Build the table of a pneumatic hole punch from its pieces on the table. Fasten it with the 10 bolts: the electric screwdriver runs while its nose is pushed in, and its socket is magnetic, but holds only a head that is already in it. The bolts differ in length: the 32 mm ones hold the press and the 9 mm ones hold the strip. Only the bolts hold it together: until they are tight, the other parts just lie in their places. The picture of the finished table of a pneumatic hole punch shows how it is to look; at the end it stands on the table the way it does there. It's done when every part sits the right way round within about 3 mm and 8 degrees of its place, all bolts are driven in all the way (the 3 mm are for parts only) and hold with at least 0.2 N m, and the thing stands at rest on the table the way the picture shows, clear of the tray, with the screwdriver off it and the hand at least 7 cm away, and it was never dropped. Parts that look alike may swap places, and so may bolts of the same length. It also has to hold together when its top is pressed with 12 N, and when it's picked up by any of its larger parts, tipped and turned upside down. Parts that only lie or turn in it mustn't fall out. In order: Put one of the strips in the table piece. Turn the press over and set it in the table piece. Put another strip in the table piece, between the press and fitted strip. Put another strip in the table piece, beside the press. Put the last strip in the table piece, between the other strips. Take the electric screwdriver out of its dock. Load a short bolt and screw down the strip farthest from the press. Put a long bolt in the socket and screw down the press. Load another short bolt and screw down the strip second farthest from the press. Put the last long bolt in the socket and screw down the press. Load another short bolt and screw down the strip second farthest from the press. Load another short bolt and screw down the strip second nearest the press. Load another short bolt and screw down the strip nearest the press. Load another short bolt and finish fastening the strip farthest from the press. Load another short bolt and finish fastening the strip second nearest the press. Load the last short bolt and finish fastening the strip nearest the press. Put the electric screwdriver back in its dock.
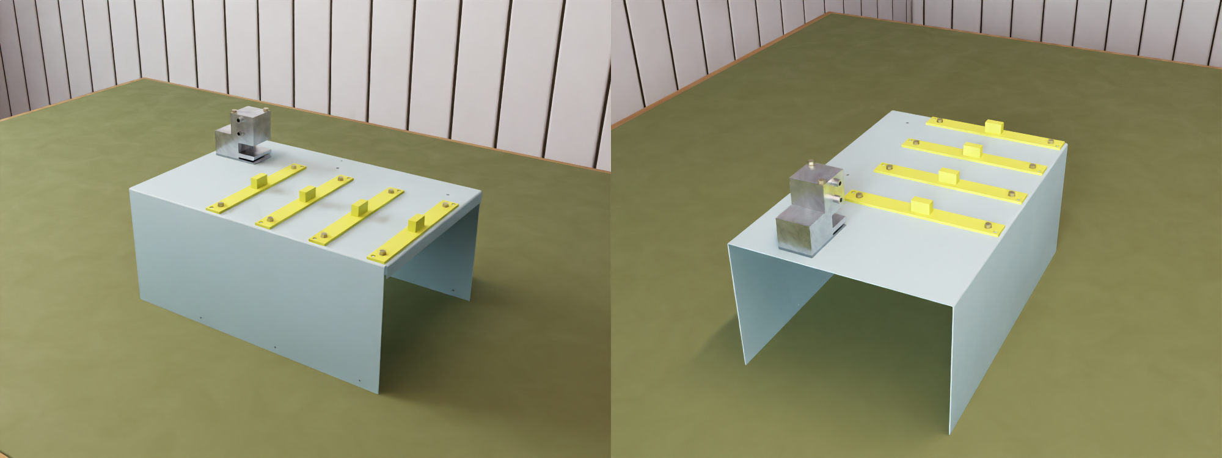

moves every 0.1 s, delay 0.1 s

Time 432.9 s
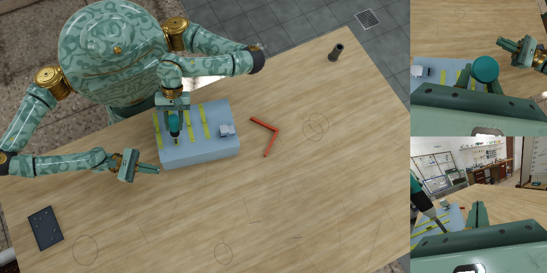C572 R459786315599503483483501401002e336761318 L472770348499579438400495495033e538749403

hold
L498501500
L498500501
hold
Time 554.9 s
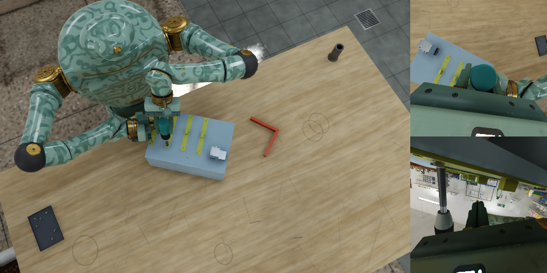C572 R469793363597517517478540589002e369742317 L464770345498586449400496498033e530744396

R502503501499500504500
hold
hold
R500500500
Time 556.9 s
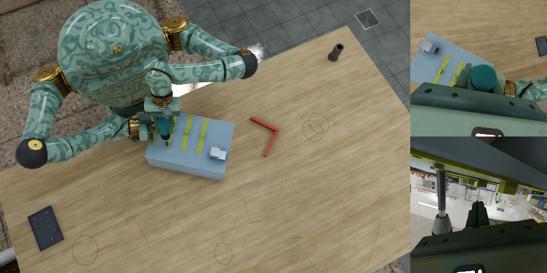C572 R469794363597520517476540588002e371740318 L464770345498586449400496497033e530744396

hold
L500502500
L500501501
hold
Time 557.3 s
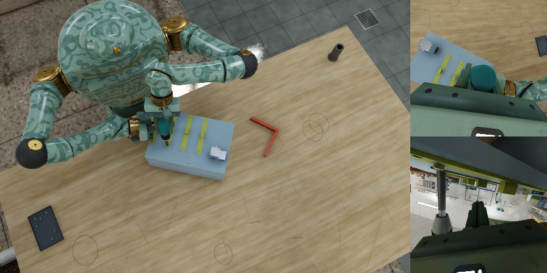C572 R469794363597520517476540588002e371740318 L464770345498586449400495497033e531744396

hold
hold
hold
L500502501
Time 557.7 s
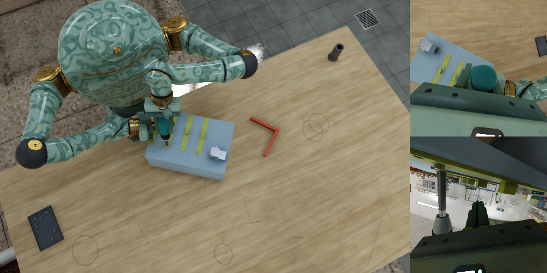C572 R469794363597520517476540588002e371740318 L464770345498586449400495497033e531744396

L499501501
hold
hold
hold
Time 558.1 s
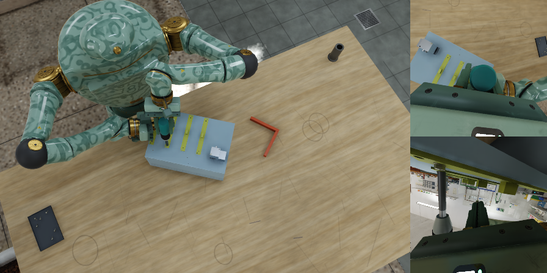C572 R469794363597520517476540588002e371740318 L464770345498586450400495496033e530744396

hold
L500502501
L500501501
hold
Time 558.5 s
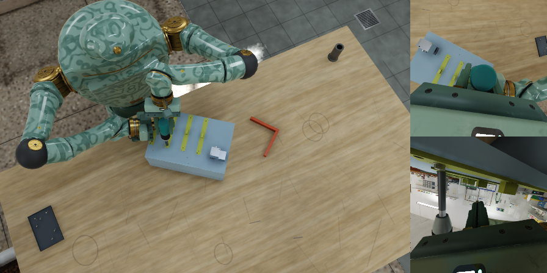C572 R469794363597520517476540588002e371740318 L464770345497586450400495496033e530744396

hold
hold
hold
hold
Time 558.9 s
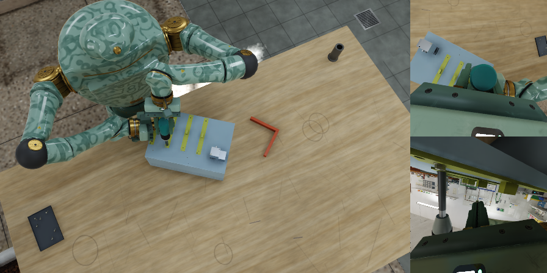C572 R469794363597520517476540588002e371740318 L464770345497586450400495497033e531744396

hold
hold
hold
hold
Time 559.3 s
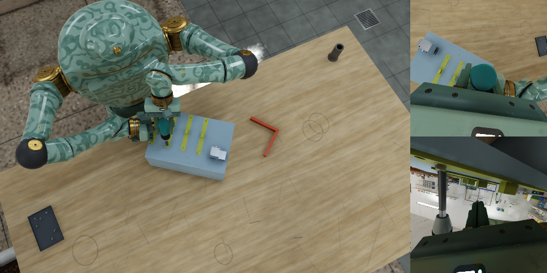C572 R469794363597520517476540588002e371740318 L464770345497587450400495496033e530744396

hold
hold
hold
hold
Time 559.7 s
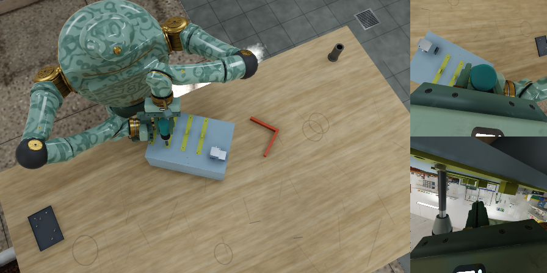C572 R469794363597520517476540588002e371740318 L464770345497587450400495497034e531744396

hold
hold
hold
hold
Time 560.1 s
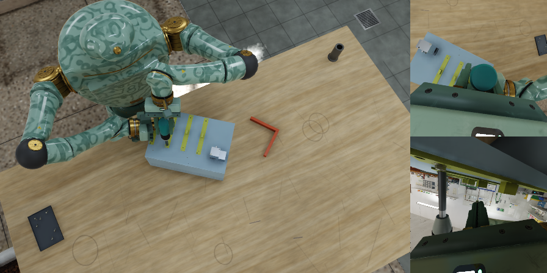C572 R469794363597520517476540588002e371740318 L464770345497586450400495498034e531745396

hold
hold
hold
hold
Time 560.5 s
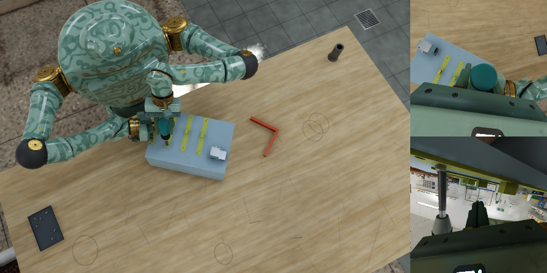C572 R469794363597520517476540588002e371740318 L464770345497586449400495498033e531745396

hold
hold
hold
hold
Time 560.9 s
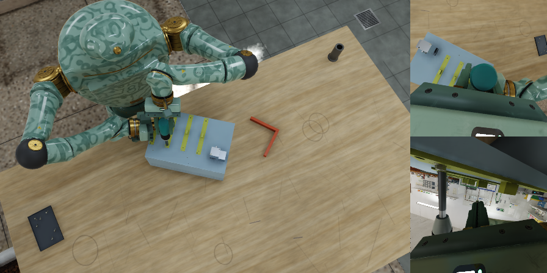C572 R469794363597520517476540588002e371740318 L464770345497586449400495498033e531745396

L500501502
L500500502
hold
hold
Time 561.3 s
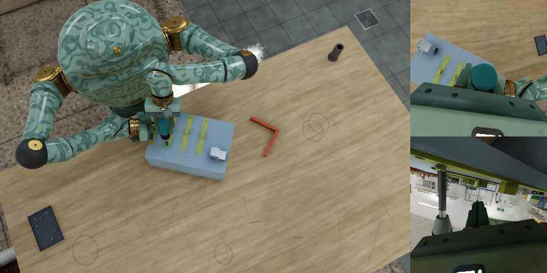C572 R469794363597520517476540588002e371740318 L464770345497586449400495498033e531745396

hold
hold
hold
hold
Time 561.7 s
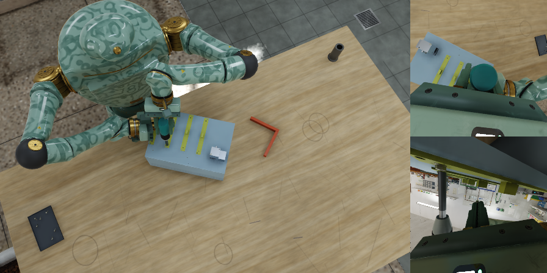C572 R469794363597520517476540588002e371740318 L464770345497586450400495498033e531745396

hold
hold
hold
hold
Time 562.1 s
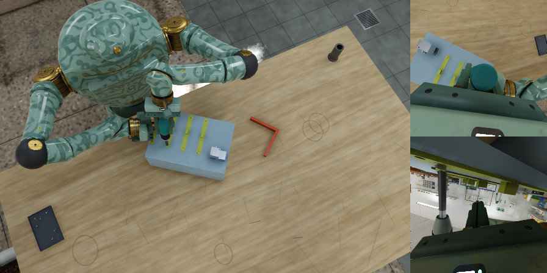C572 R469794363597520517476540588002e371740318 L464770345497586450400495498033e531745396

hold
hold
hold
hold
